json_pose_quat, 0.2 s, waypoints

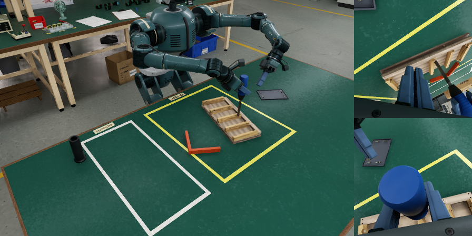R 611 -52 929, 26 72 -64, 94 -34 0, 35. L 566 126 877, 5 -65 -76, 69 -53 49, 2. Base. Camera 1223 -915 1535, -63 49 -60, 62 78 -1
{"right": {"position": [0.611, -0.052, 0.929], "rotation": [0.244, -0.740, -0.521, -0.349], "gripper": 0.035}, "left": {"position": [0.566, 0.126, 0.877], "rotation": [0.330, 0.867, 0.357, -0.109], "gripper": 0.002}, "base": [0.000, 0.000, 0.000]}

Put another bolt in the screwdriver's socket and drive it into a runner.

{"right": {"position": [0.611, -0.052, 0.923], "rotation": [0.245, -0.741, -0.521, -0.346], "gripper": 0.001}, "left": {"position": [0.564, 0.104, 0.884], "rotation": [0.378, 0.761, 0.485, -0.207], "gripper": 0.000}}
